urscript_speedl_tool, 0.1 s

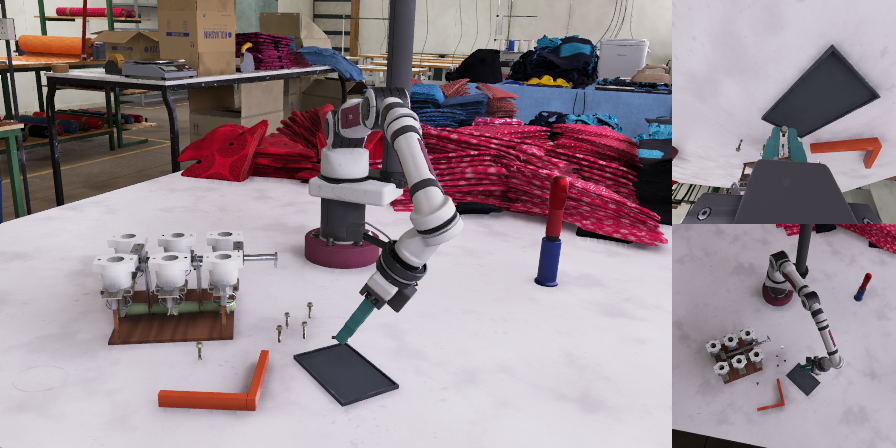R 28 447 864, -47 84 27, -46 3 -89, 11. Camera 495, 1 30 95, 100 -3 0

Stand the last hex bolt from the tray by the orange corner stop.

speedl(in_tool([-0.061, 0.048, -0.026, -0.10, 0.34, 0.96]), a=5)
rq_move(255)
